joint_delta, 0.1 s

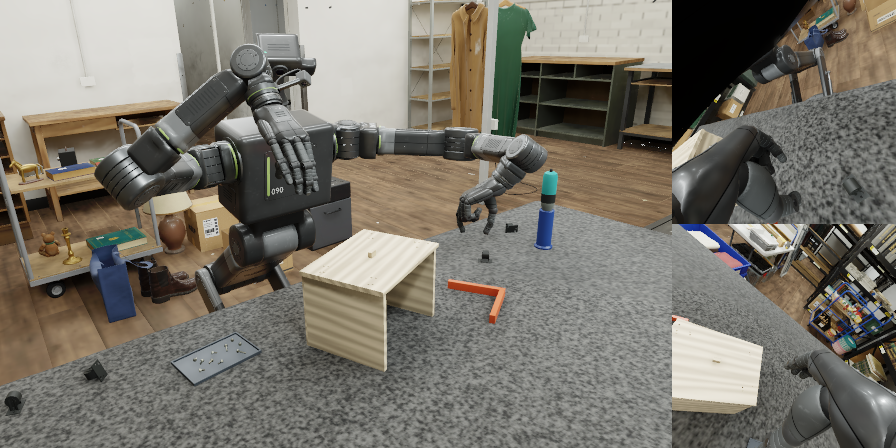R joints 113 45 -57 110 -101 110 -122, 473 -194 340, 0 0 -100, 100 0 0, 96, tips 15 -12 123, 21 106 124, 4 106 125, -13 107 122, -28 104 102. L joints 93 52 -77 75 121 -110 -112, 477 310 112, 3 -7 -100, 78 62 -2, 27, tips 15 -18 124, 15 -75 125, 6 -44 74, -10 -40 66, -21 -39 60. Torso joints 181. Base. Camera 1287 -656 600, -77 52 -35, 57 82 -4

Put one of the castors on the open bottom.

R498501499501499498500500 L478532491474466486458499t500500500i499500500m500500500r500500500l500500500 B500500500
